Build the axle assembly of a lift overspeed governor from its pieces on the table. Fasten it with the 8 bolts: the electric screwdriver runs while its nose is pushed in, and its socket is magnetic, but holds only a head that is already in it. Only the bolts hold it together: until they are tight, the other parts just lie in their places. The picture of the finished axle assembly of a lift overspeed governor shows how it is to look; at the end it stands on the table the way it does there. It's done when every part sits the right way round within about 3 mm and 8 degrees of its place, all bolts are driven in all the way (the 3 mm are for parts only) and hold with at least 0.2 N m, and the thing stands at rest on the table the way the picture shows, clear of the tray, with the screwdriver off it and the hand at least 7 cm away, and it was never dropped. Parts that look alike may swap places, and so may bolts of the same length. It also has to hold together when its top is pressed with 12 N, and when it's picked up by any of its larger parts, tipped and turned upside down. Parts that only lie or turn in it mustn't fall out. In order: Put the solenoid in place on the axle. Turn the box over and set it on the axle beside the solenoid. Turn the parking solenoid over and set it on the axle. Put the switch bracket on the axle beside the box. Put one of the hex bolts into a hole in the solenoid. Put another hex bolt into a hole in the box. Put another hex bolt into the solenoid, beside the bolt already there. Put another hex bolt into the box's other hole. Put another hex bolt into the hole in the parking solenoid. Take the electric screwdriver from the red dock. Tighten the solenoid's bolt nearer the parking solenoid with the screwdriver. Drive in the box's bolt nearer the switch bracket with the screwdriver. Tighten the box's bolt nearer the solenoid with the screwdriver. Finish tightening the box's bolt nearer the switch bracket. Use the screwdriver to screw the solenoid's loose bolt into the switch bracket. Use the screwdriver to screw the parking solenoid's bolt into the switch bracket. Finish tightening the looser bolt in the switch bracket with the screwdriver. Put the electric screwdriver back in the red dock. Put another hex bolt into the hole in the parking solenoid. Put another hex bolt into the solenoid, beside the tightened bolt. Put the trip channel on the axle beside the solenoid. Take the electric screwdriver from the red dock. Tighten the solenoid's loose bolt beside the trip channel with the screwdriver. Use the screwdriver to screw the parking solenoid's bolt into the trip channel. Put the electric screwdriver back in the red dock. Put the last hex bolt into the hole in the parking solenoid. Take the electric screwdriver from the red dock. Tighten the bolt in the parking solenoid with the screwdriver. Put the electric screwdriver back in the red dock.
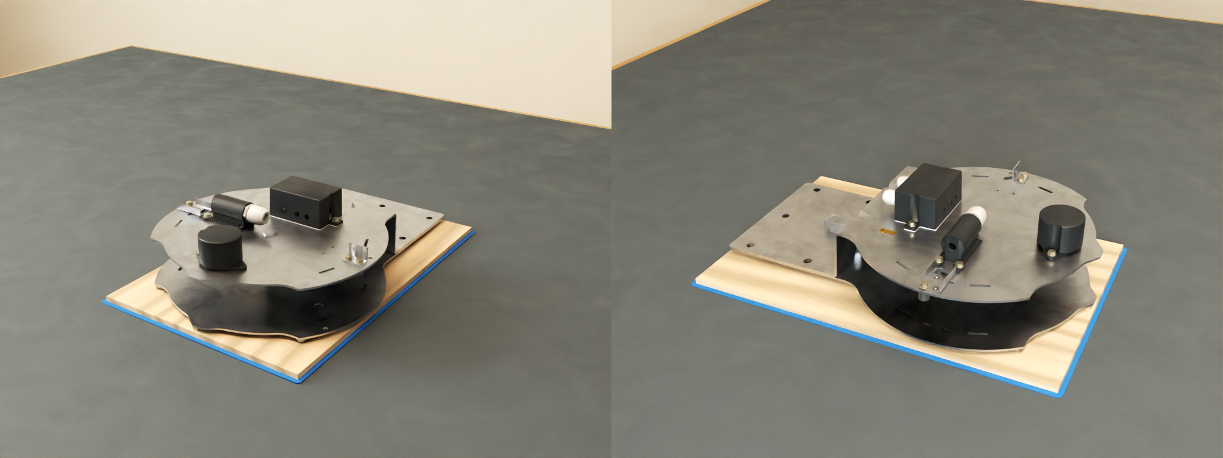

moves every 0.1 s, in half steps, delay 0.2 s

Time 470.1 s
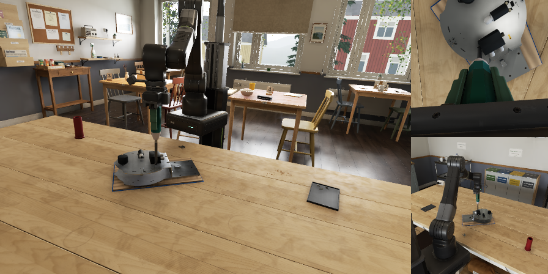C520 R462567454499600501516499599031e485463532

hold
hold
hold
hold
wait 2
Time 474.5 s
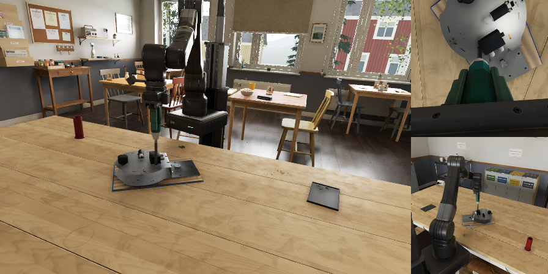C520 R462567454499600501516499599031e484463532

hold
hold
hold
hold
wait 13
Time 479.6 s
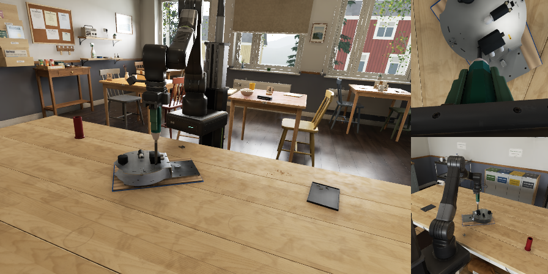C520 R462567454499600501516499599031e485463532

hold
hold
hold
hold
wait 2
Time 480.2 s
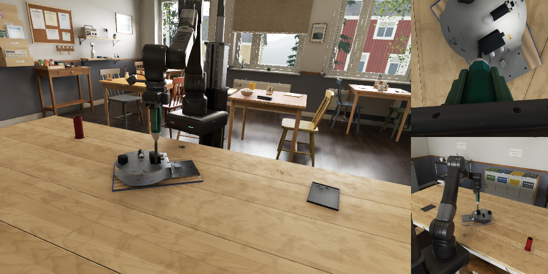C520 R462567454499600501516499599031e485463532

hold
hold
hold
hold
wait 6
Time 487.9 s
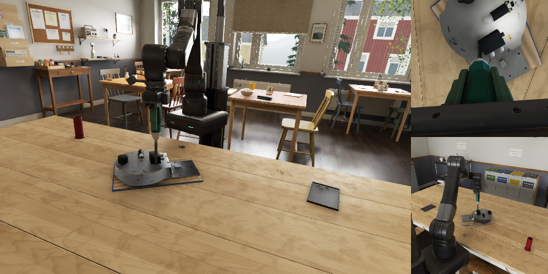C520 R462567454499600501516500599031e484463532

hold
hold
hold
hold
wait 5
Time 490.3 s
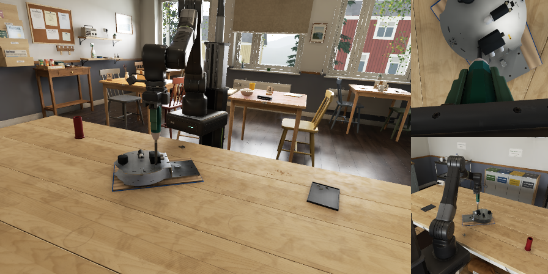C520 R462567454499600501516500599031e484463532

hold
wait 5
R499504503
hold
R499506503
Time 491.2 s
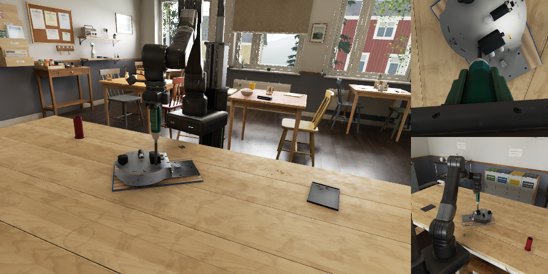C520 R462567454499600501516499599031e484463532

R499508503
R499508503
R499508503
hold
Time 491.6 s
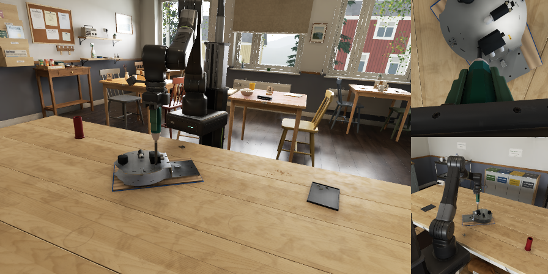C520 R462567454499600501516499599031e484463532

hold
hold
hold
hold
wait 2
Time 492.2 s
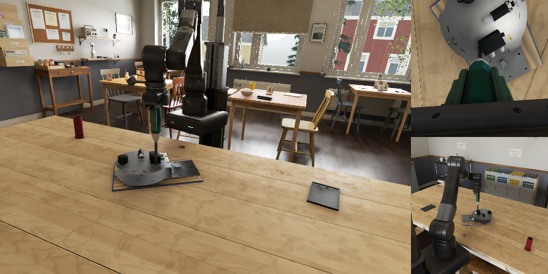C520 R462568454499600501516499599031e484463532

hold
hold
hold
hold
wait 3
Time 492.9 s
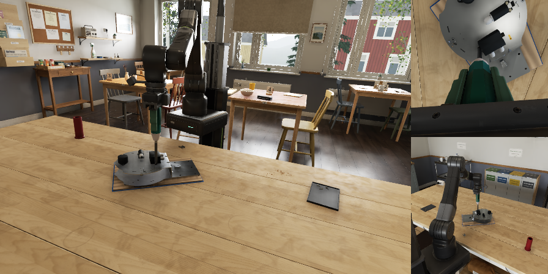C520 R462568454499600501516499599031e484463532

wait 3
R499504503
R499500503
R499500503
R499500503
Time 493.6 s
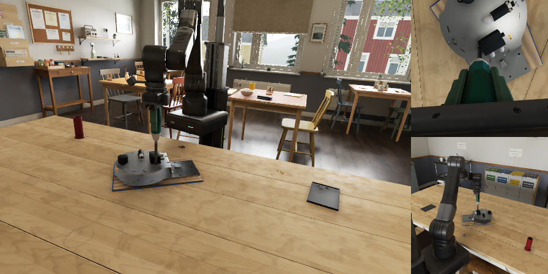C520 R462567454499600501516499599031e485463532

hold
hold
hold
hold
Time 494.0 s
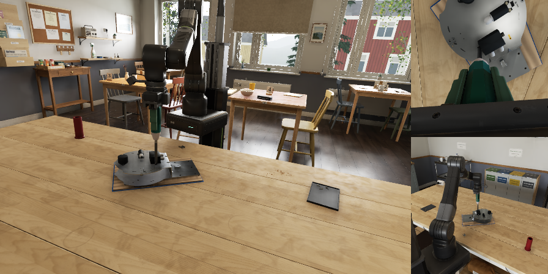C520 R462567454499600501516499599031e485463532

hold
hold
hold
hold
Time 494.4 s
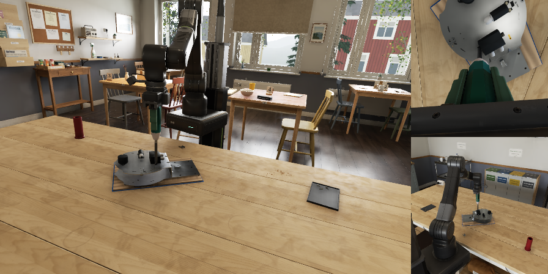C520 R462567454499600501516499599031e485463532

hold
hold
hold
hold
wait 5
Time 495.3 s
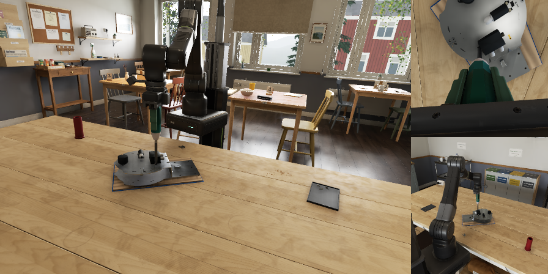C520 R462567454499600501516499599031e485463532

hold
hold
hold
hold
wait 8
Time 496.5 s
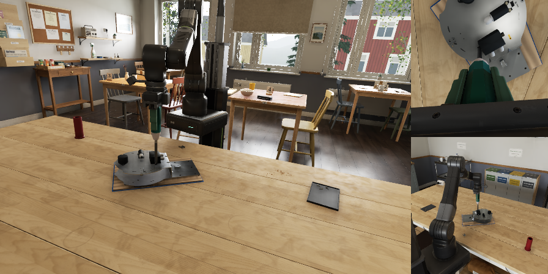C520 R462567454499600501516499599031e485463532

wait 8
R499500503
R499498503
R499496503
R499494503
R499490503
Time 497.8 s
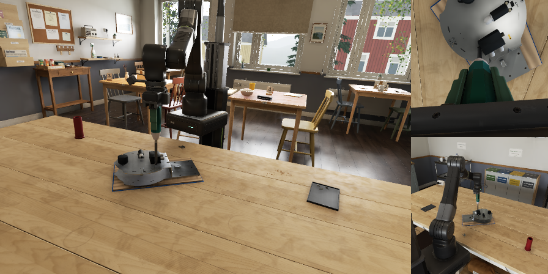C520 R462567454499600501516499599031e485463532

R499482503
R501476502
R501474502
R503472501
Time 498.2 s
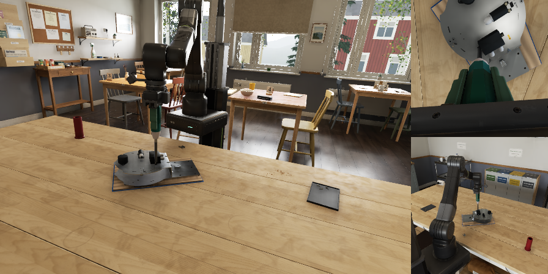C520 R462565454499600501516499599031e485463533

R503474501
R504480503
R504488503
hold
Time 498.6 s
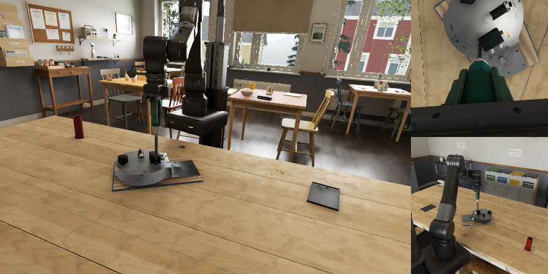C520 R462560454499600501516500599031e485461534

hold
hold
hold
hold
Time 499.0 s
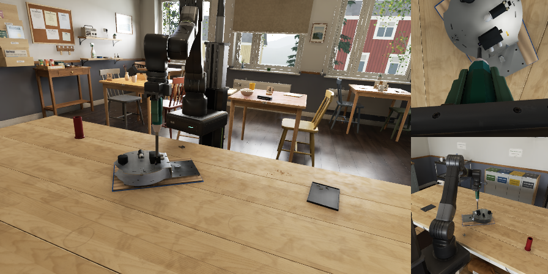C520 R463559454499600501516499599031e485461535

hold
hold
hold
hold
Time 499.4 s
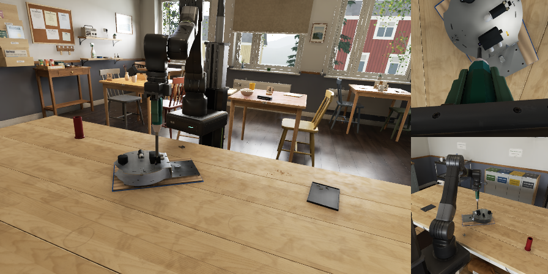C520 R463559454499600501516499599031e485461535

hold
hold
hold
hold
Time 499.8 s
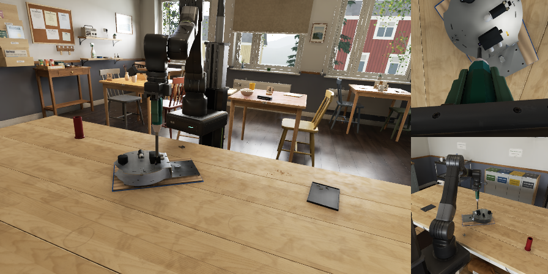C520 R463559454499600501516499599031e485461535

hold
hold
hold
hold
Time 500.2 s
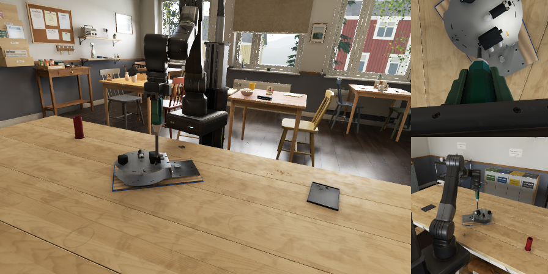C520 R463559454499600501516499599031e485461535

hold
hold
hold
hold
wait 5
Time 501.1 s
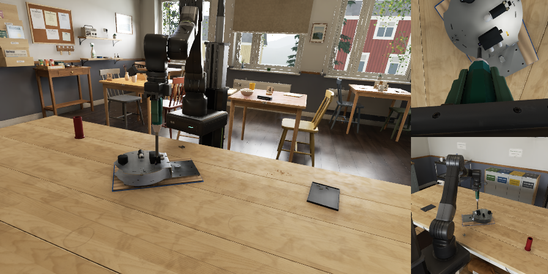C520 R463559454499600501516499599031e485461535

hold
hold
hold
hold
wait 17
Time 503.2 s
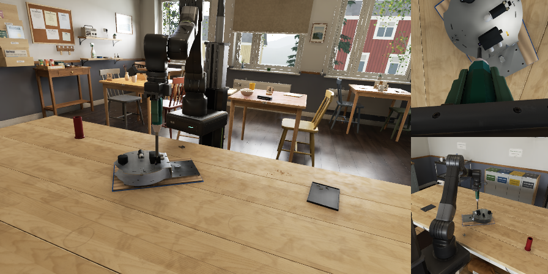C520 R463559454499600501516499599031e485461535

hold
hold
hold
hold
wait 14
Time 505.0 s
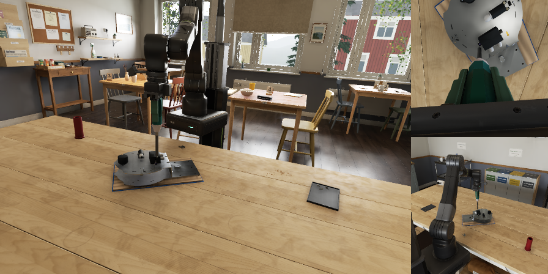C520 R463559454499600501516499599031e485461535

hold
hold
hold
hold
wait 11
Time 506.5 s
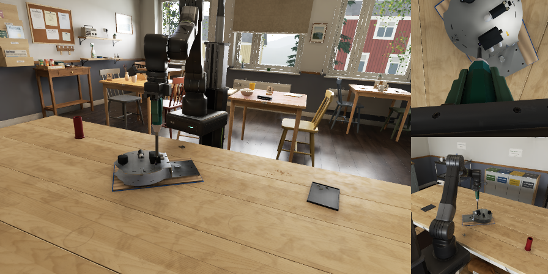C520 R463559454499600501516499599031e485461535

hold
hold
hold
hold
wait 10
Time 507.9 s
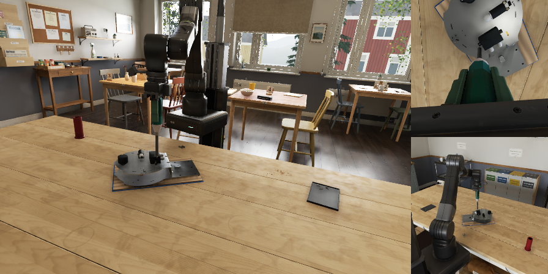C520 R463559454499600501516499599031e485461535

hold
hold
hold
hold
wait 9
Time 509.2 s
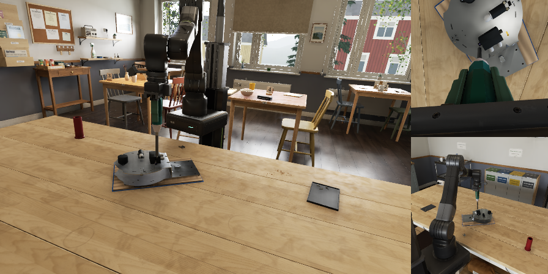C520 R463559454499600501516499599031e485461535

hold
hold
hold
hold
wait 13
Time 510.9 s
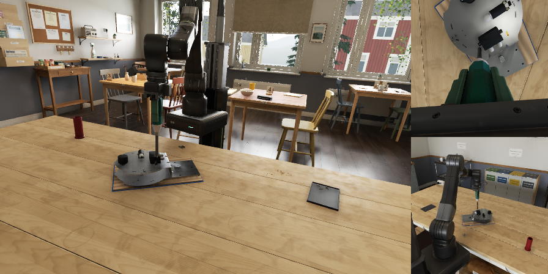C520 R463559454499600501516499599031e485461535

R497498504
R497500504
R495506503
R495512503
R493516504
R496514505
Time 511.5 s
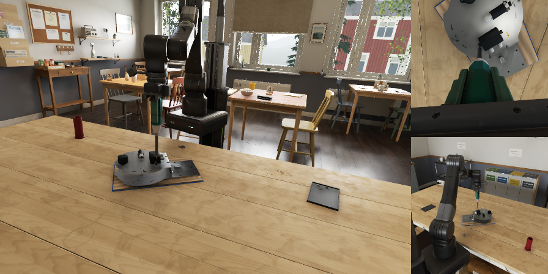C520 R462560454499600501516500599031e485461534

R498512505
R501506506
R500502504
hold
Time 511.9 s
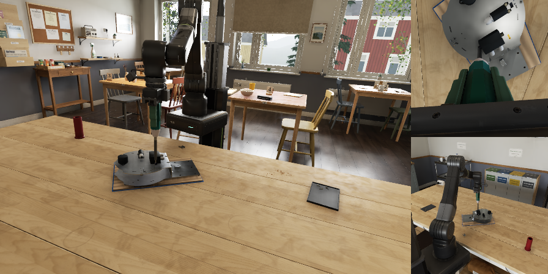C520 R461564454499600501516499599031e485462533

hold
hold
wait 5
R499500503
R499504503
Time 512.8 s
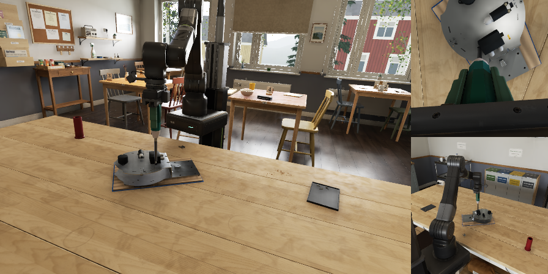C520 R461565454499600501516499599031e485462533

hold
hold
hold
hold
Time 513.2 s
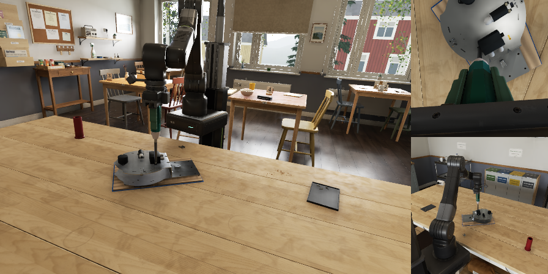C520 R461566454499600501516499599031e485463533

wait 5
R500498504
hold
hold
hold
hold
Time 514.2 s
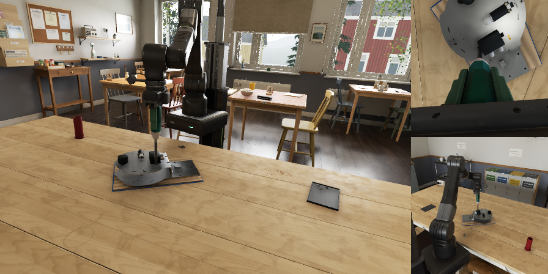C520 R462566455499600501516500599031e485463533

R499498503
R499500503
R499500503
R499500503
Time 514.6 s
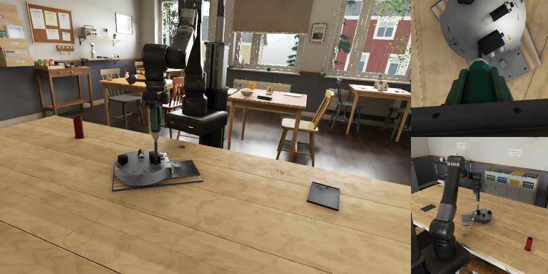C520 R461567455499600501516499599031e485463533

hold
hold
hold
hold
hold
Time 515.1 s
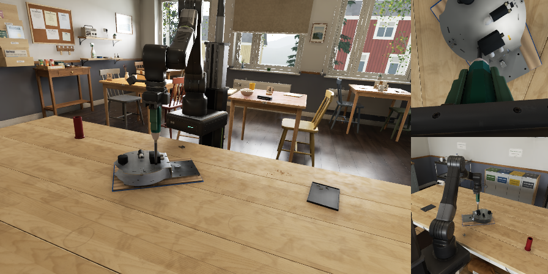C520 R461567455499600501516499599031e485463532

hold
hold
hold
hold
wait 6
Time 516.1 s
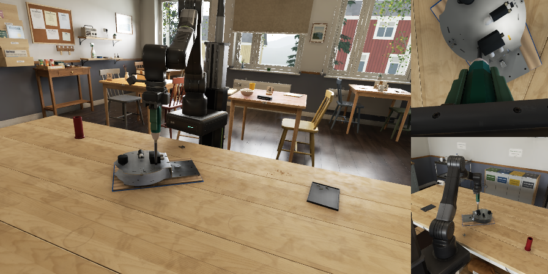C520 R461567455499600501516499599031e485463532

hold
hold
hold
hold
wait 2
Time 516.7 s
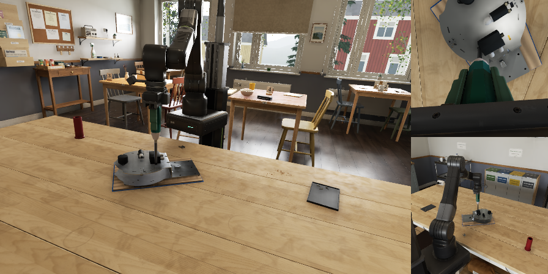C520 R461567455499600501516499599031e485463532

hold
hold
hold
hold
hold
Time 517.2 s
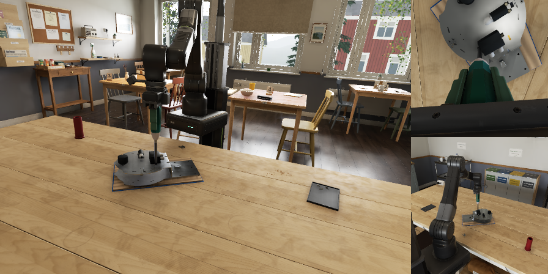C520 R461567455499600501516499599031e485463532

hold
hold
hold
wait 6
R501500502
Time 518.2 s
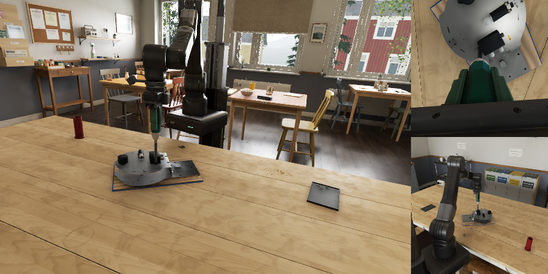C520 R461567455499600501516499599031e485463532

R499502503
R499504503
R499504503
R499506503
R499506503
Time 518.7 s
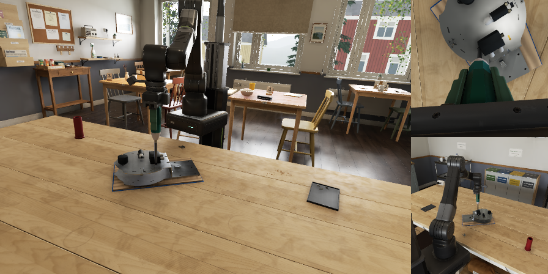C520 R461567455499600501516499599031e485463532

hold
hold
hold
hold
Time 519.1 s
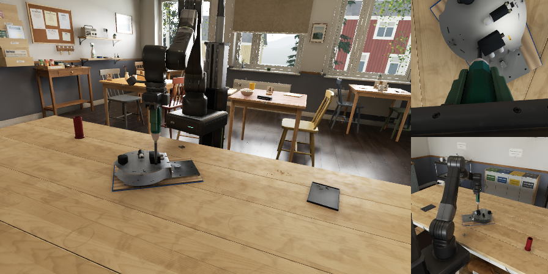C520 R461567455499600501516499599031e484463532

R499504503
hold
hold
hold
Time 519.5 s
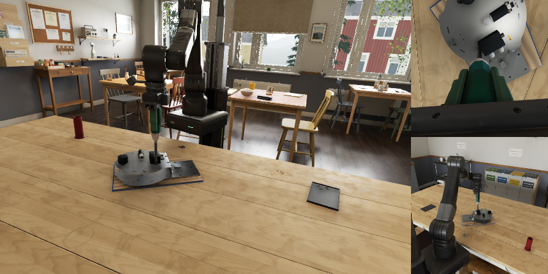C520 R461568455499600501516499599031e484463532

hold
hold
hold
hold
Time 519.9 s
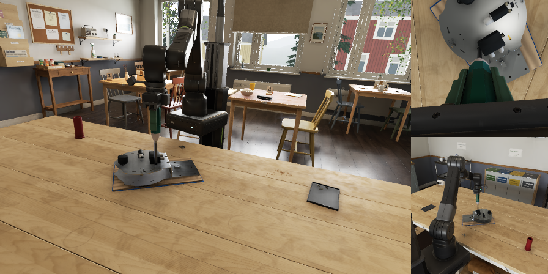C520 R461568455499600501516499599031e484463532

hold
R499504503
hold
hold
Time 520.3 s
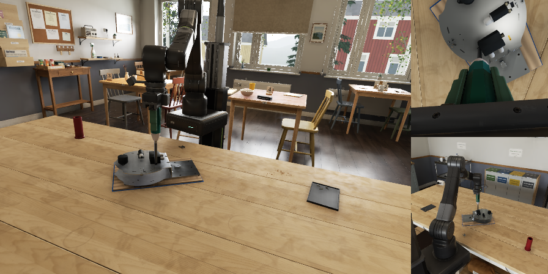C520 R461568455499600501516499599031e484463532

hold
R499502503
R499500503
R499498503
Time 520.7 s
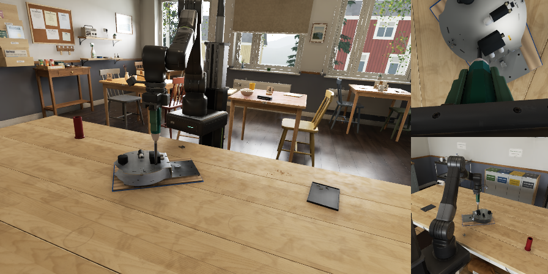C520 R461568455499600501516499599031e484463532

R499496503
R499496503
hold
hold
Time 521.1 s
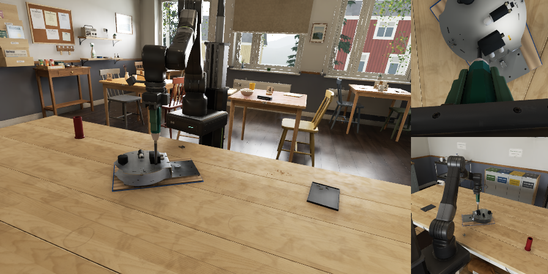C520 R461567455499600501516499599031e484463532

hold
hold
hold
hold
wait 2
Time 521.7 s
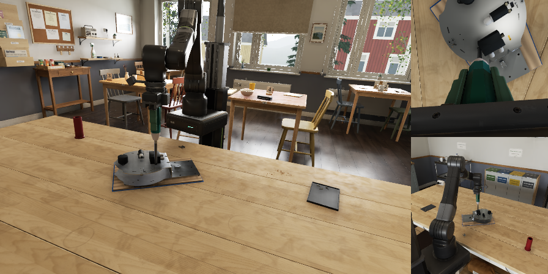C520 R461567455499600501516499599031e484463532

hold
hold
hold
hold
hold
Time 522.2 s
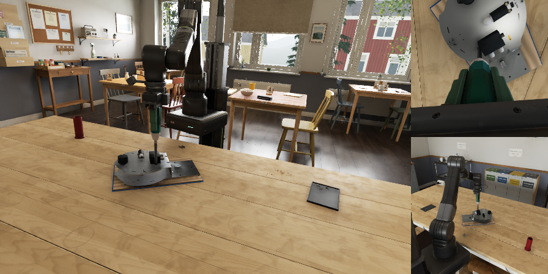C520 R461567455499600501516499599031e484463532

hold
hold
hold
hold
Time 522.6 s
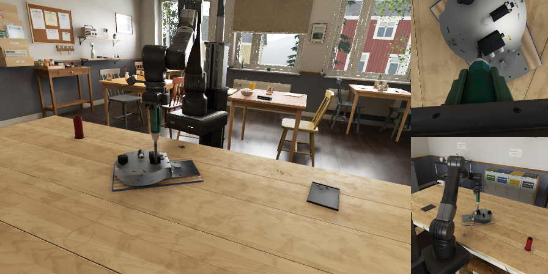C520 R461567455499600501516499599031e484463532

hold
hold
hold
hold
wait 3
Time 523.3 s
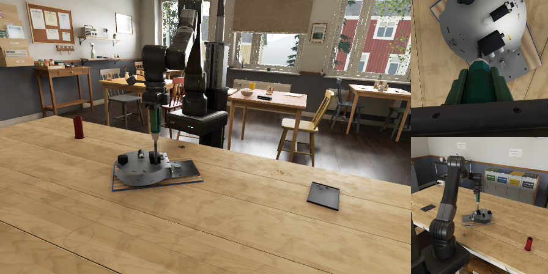C520 R461567455499600501516499599031e484463532

hold
hold
hold
hold
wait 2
